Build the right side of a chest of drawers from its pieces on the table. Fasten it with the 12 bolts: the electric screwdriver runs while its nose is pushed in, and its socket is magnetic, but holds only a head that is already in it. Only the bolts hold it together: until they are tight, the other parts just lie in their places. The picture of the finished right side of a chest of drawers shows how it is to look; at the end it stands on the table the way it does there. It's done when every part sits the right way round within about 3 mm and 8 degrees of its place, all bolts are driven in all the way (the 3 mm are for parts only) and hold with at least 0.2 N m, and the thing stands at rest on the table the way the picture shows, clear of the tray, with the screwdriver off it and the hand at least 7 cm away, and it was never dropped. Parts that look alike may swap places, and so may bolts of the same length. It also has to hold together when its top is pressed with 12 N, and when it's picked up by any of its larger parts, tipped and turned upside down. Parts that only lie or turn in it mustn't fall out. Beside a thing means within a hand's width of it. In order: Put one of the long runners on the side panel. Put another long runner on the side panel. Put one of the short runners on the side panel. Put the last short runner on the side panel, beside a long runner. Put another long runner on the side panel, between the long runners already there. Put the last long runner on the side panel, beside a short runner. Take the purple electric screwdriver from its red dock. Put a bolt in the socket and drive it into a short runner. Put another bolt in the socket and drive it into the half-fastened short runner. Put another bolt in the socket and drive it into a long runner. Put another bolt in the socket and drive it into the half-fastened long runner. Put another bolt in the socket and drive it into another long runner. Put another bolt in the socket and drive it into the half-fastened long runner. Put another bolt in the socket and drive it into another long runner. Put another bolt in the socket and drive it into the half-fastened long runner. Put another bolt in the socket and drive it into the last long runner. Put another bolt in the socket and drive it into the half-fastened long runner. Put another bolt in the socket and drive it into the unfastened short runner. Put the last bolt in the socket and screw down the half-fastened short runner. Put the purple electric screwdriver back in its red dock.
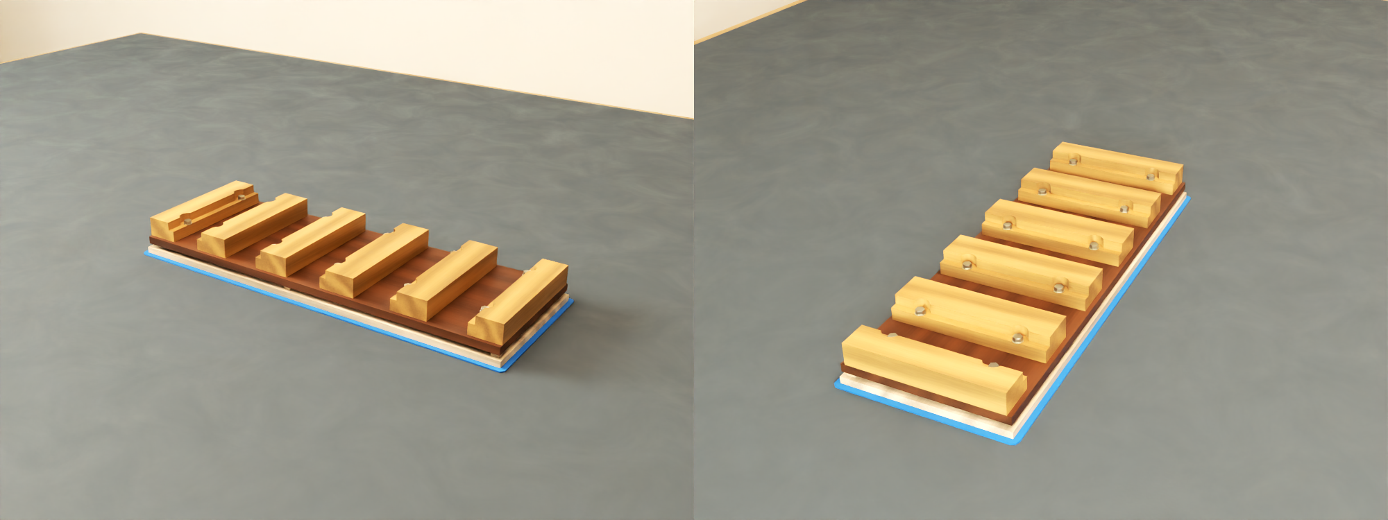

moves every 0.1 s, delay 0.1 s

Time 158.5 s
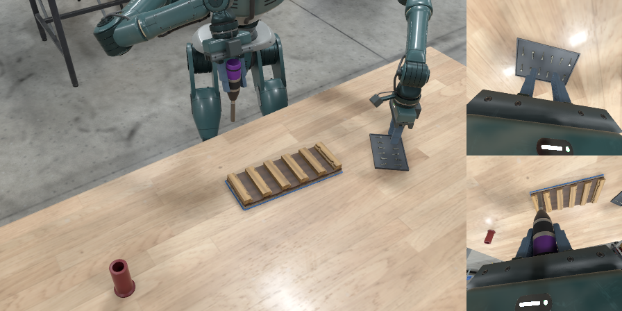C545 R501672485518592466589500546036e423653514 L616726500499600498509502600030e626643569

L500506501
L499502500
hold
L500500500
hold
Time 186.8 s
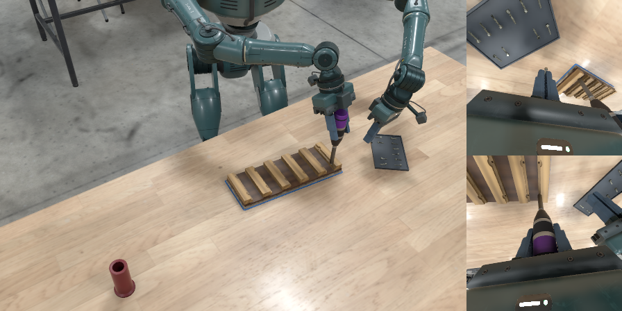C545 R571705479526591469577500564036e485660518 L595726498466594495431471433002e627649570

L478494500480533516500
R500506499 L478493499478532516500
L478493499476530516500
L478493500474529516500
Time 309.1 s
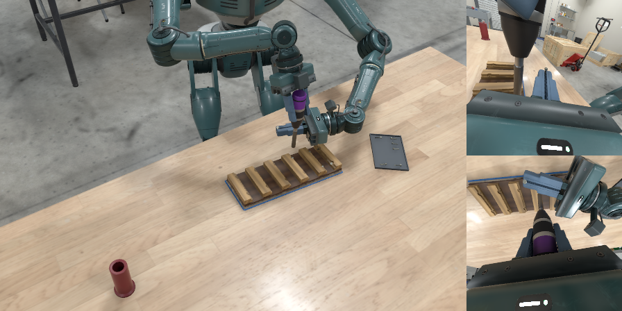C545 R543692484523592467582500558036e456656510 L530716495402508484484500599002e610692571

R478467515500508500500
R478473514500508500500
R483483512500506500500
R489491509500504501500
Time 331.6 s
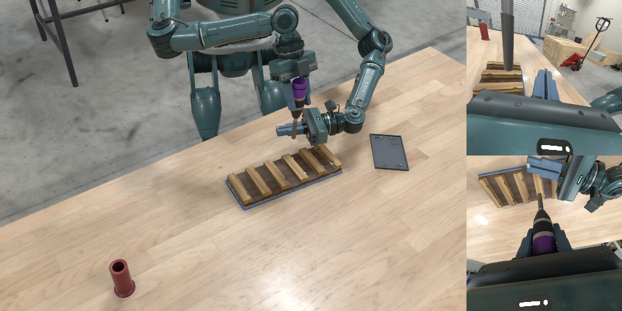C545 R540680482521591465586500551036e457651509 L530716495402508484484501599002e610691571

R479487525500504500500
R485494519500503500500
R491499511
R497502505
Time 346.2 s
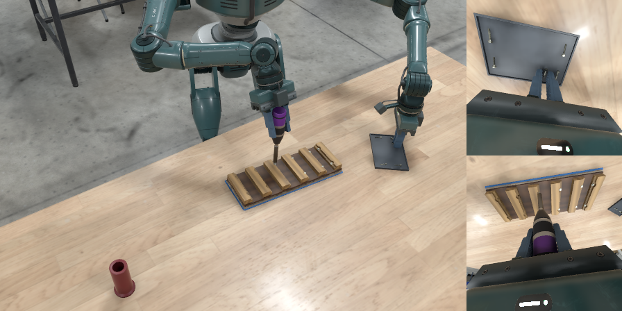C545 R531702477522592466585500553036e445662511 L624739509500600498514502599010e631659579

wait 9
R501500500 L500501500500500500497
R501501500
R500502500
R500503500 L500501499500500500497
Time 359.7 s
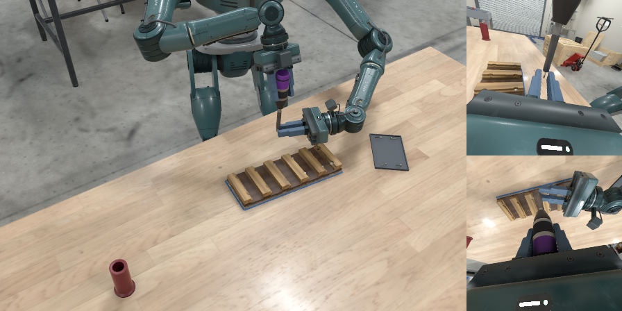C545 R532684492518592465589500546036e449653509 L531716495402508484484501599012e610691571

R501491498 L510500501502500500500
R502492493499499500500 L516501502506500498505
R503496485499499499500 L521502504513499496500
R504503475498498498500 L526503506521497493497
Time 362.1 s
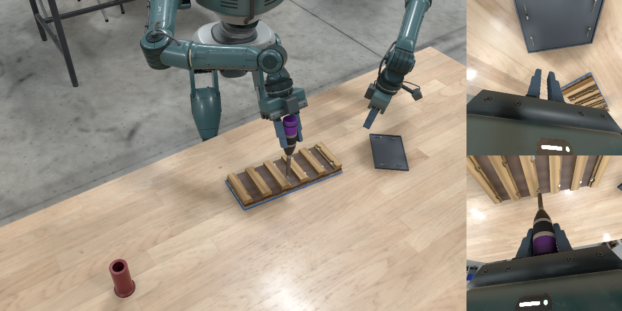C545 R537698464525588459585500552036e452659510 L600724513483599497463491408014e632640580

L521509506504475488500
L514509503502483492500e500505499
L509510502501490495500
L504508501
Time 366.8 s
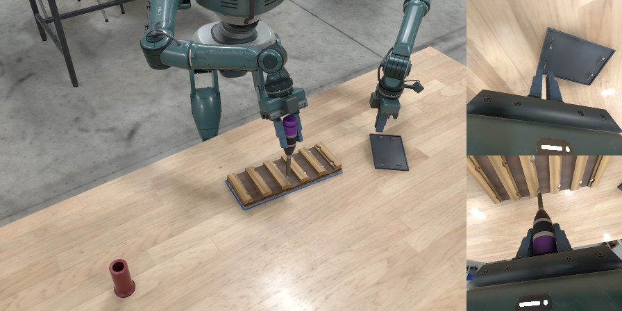C545 R537699464525588459585500552036e452660510 L609731515500600502495502400009e631642578

R498504500 L500515500
R500502501 L501508501501500500506
L501505500
R500501502 L500504499
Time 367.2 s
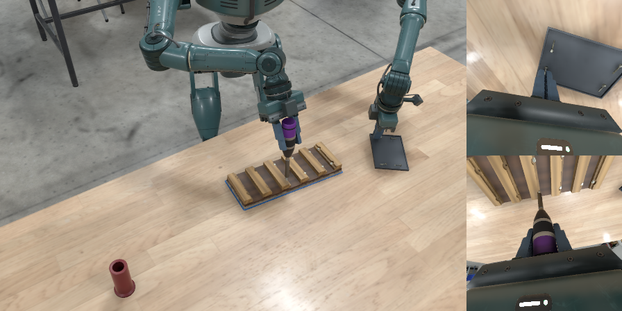C545 R537701464525588459585500552036e451661510 L609737515501599516494516401003e627646570

R499501502 L499502498
R499501502 L500500497
L500500496499500500500
R501499499502499501500 L500501497495500500500
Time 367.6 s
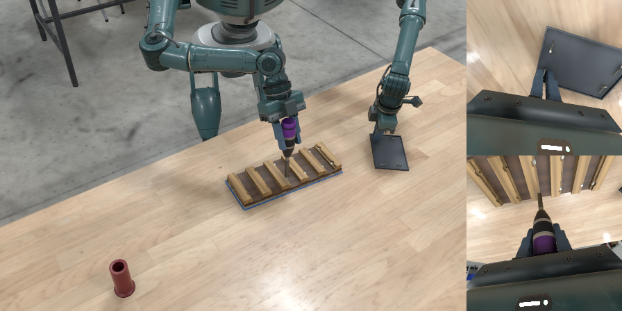C545 R537701465525588459585500552036e451661510 L609738514501599516494516401007e627647570

R502499496504499503500 L500501500491500501500
R504499494505500503500 L500502500490500501500
R504499494505501503500 L500502500491500501500
R503499496503500502500 L499501500494500500500
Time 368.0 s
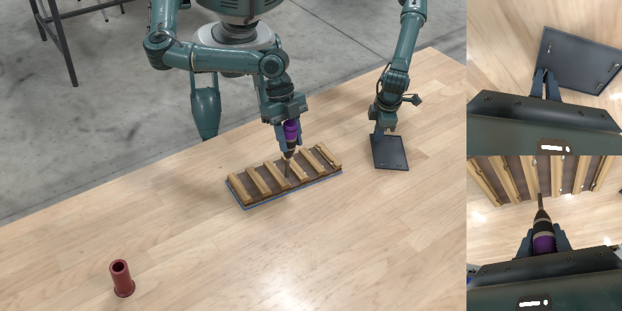C545 R537702463523590463585500553036e454660510 L609739513500600505494505400007e629646574

hold
hold
R500499500 L500501500
hold
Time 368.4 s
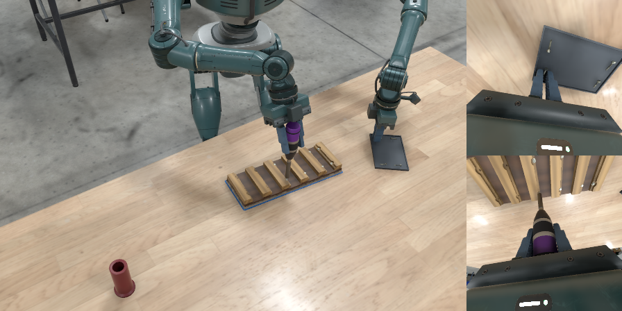C545 R538702462521592466585500553036e457659510 L609739513500600500494500400007e630646576

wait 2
L500501500500500500497
R500500500
R500502500
R500503500
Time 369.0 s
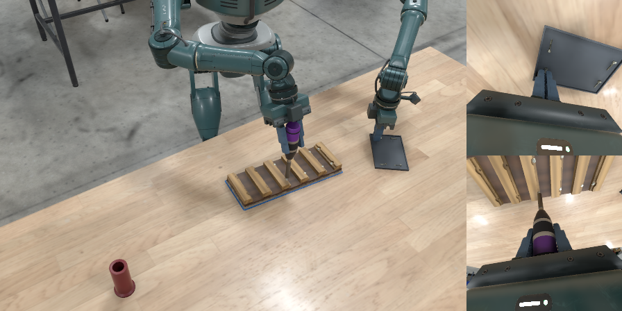C545 R538702462521592466585500553036e457659510 L609739514500600500493500400002e630646576

R500503500
R500503500
R500504500
R500504500
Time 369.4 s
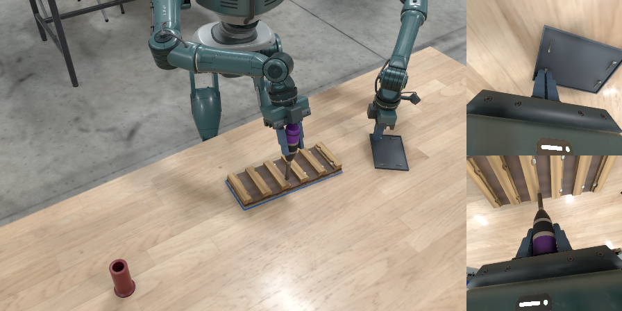C545 R538703462521592466585500553036e457660510 L609739513500600501493501400002e630646576

R500506500
R500507500
R500508500
hold
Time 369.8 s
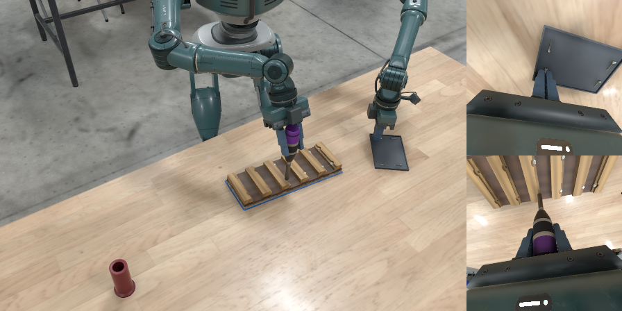C545 R538704462521592466585500553036e457660510 L609739513500600500493500400002e630646576

hold
hold
R499506500
L500498500
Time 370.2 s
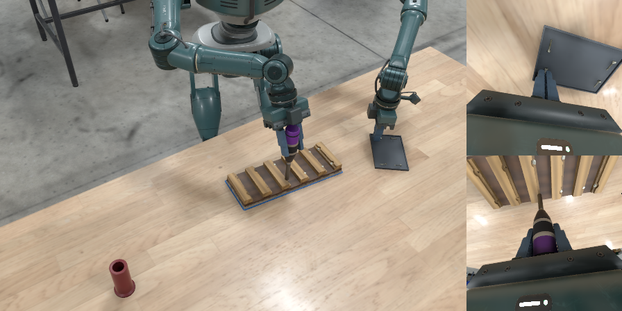C545 R538704462521591466585500553036e457660510 L609739513500600500493500400002e630646576

R500507500 L499494500
L499488499500501501500
R500507499 L497483499499503502500
L492482497499509504500
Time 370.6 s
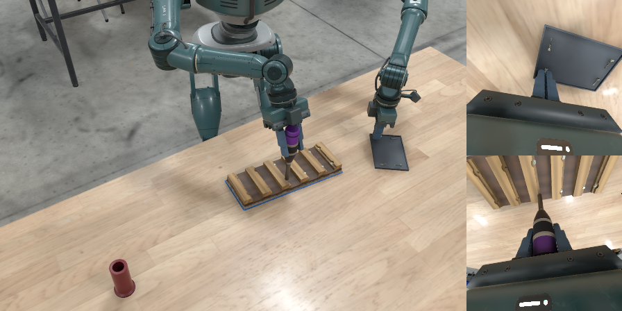C545 R538705462521591465585500553036e457660510 L608736514500600500493500400002e631645577

L485483496499515507500
L477487494497523511500
R500506500 L471490493494529515500
L467494492491533517500
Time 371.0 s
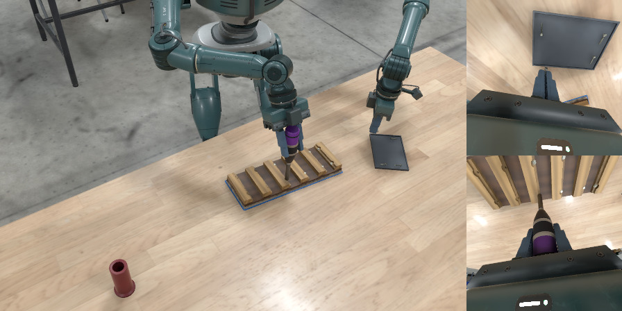C545 R538705462521592466585500553036e457661510 L602729512490599498473496404002e632644579

L465495491489535517500
L464496490486536517500
L464496490484535517500
R500507500 L464496491481533516500
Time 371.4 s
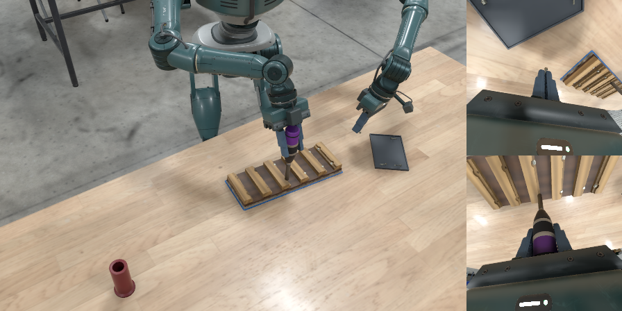C545 R538705462521591466585500553036e457661510 L588726509465593494434471430002e632649579

L464495491479532516500
L464494491476531516500
L465494491475530515500
L465494491473528515500
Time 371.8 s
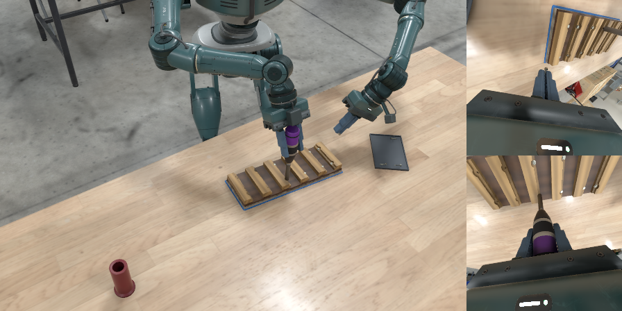C545 R538705462521591466585500553036e457661510 L573724506441580491422441479002e631657578

L465494491471526515500
L466494492469524515500
R499507500 L467494492467523514500
L467493492466520514500e488526496
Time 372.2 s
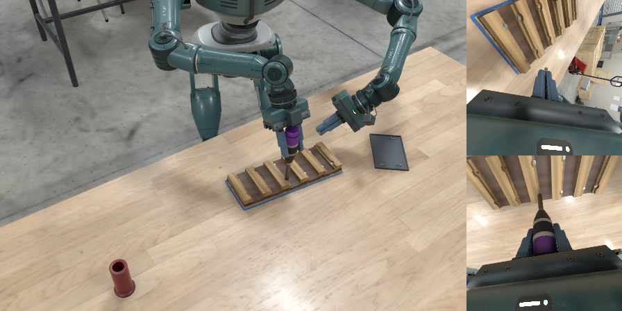C545 R538705462521591466585500553036e457661510 L559721503422562487438429534002e627667576

L466493491465518514500
R500506500 L466493491464516514500
L466493491463513514500
L468493492463510513500
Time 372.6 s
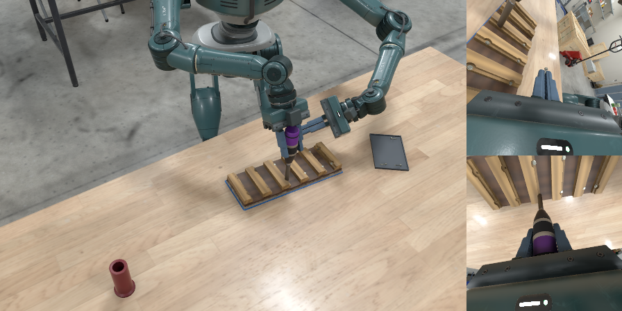C545 R538705462521591466585500553036e457661511 L545719500409538485466449579002e621679574

R499506500 L471494493465508512500
L477495494471505510500
R499507500 L482496496478503508500
L490498497487501505500
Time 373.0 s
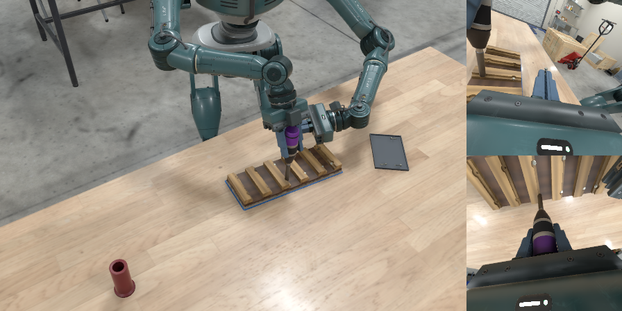C545 R538705462522591466585500553036e457661511 L533716496402514484482488598002e611692573

L495499498494501502500
R500507500
L499500499499500500500
hold
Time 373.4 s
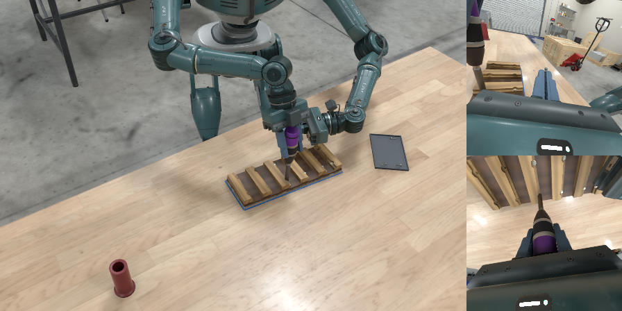C545 R538706462522591466585500553036e457661511 L530716496402508484484500599002e608695572

hold
L500500500
hold
hold
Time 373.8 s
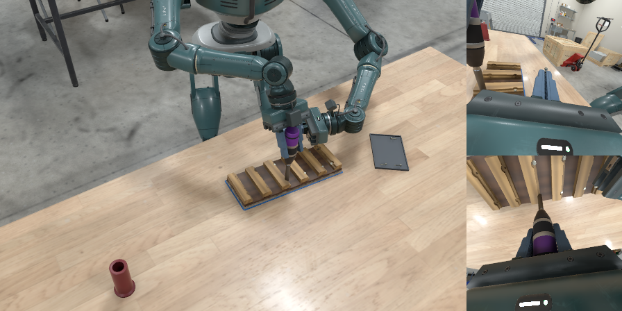C545 R538706462521591466585500553036e457661511 L530716496402508484484501599002e608695573

R500506499
hold
hold
R499506500
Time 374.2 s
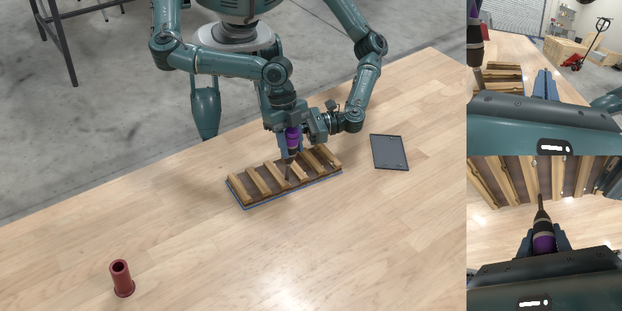C545 R538706462521592466585500553036e457661511 L530716496402508484484501599002e608695573

hold
hold
hold
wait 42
R500503500
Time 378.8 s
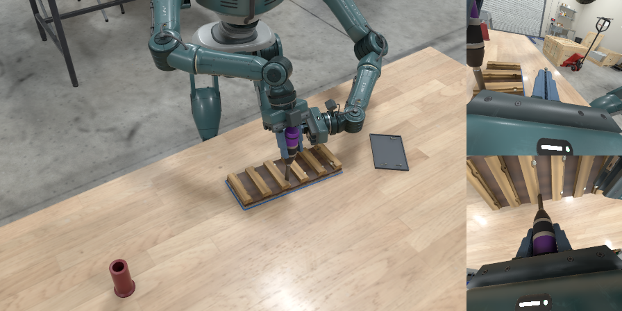C545 R538706462522591466585500553036e457661511 L530716496402508484484501599002e608695573

R500500500
R500499500
R499498500
R499497500
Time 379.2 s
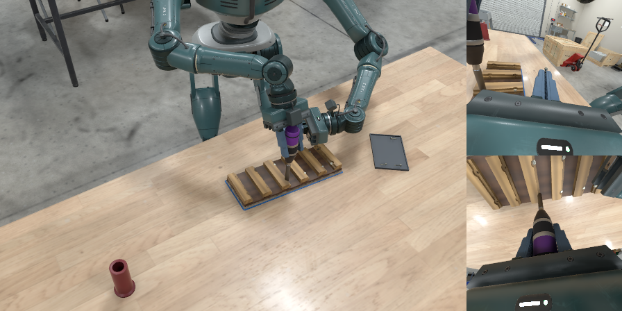C545 R538705462521592466585500553036e457660510 L530716496402508484484501599002e608695573

R499494500
R500491501
R500488501
R500485501
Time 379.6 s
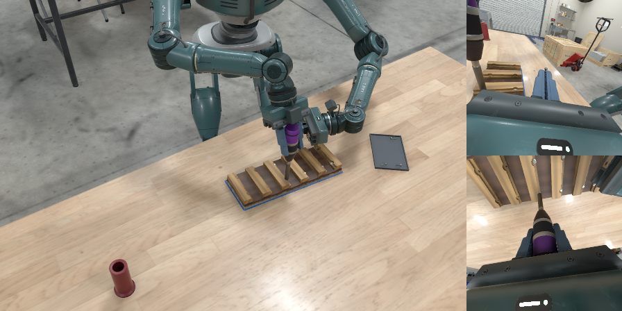C545 R538703462521592466585500552036e457660510 L530716495402508484484501599002e608695573

R500479501e501494499
R499473505
R498471511500501500500
R496470519500502500500
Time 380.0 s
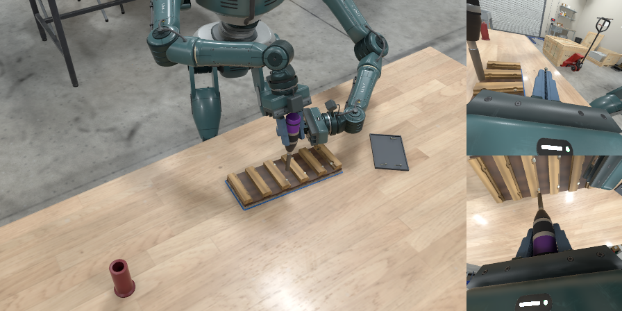C545 R538694463521592466585500552036e457657510 L530716495402508484484501599002e608695573

R495472528500502500500
R493473538500502500500
R491473544500503500500 L500500500
R491477544501503500500
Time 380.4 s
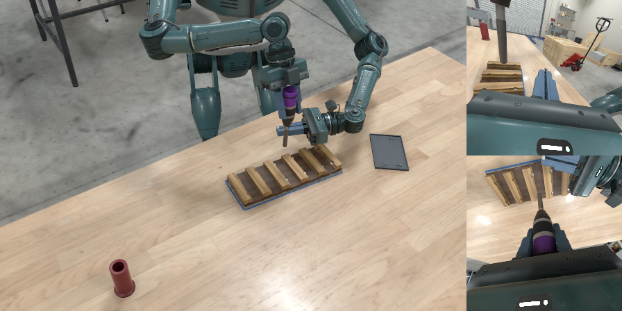C545 R535682476520591465587500550036e453652509 L530716495402508484484501599002e608695573

R493482539501503500500
R495490529
R496495519500502501500
R498501509
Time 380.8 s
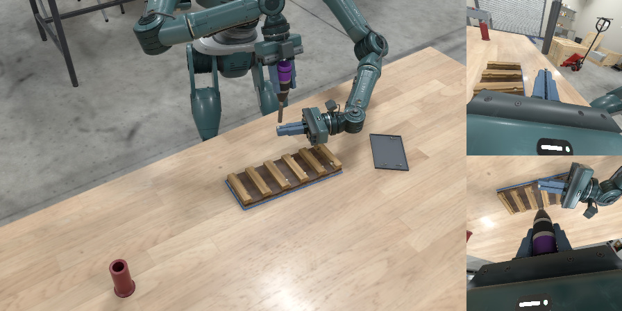C545 R532676491519591464588500547036e450648509 L530716495402508484484501599002e608695573

R500503504
hold
hold
hold
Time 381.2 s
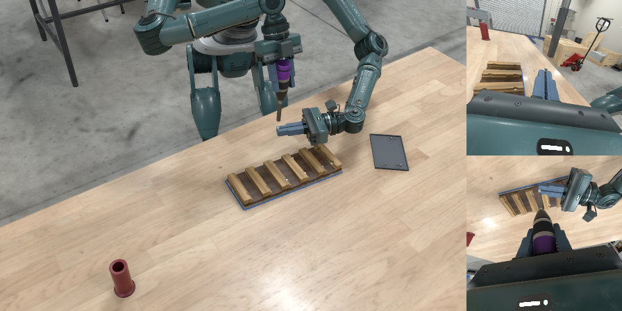C545 R532677492518592464589500546036e450649509 L530716495402508484484501599002e608695573

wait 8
R499505500
R499513499
R499514499
R500509500
R500506501
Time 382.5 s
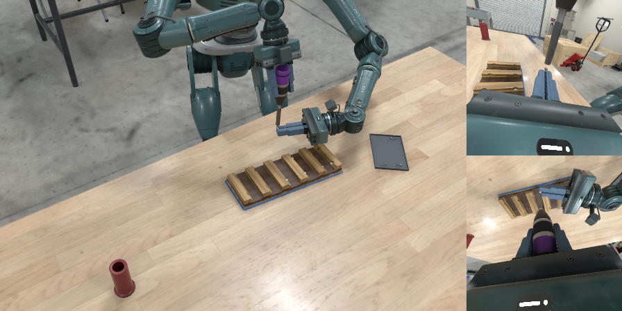C545 R532681492518592464589500546036e449651509 L530716495402508484484501599002e608695573

R501505500
R500503500 L500499500
R500503500
R500504501
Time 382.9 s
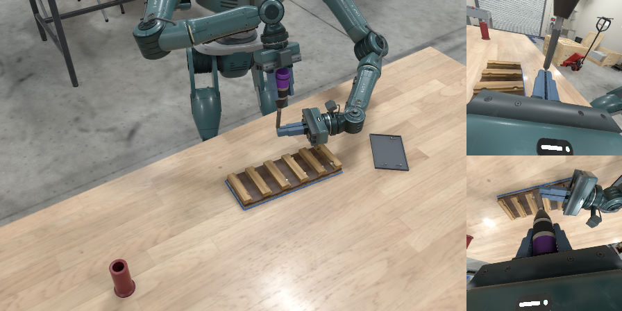C545 R532683492518592464589500546036e449652509 L530716495402508484484500599002e608695573

R500505500
R500506500e500507501
R500506500
hold
